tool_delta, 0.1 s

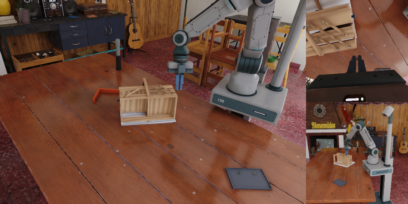R 144 473 924, 3 98 -21, 100 -1 8, 6. Base. Camera 679, 2 52 85, 100 -4 0

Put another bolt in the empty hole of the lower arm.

R526490491504491517499 B500500500
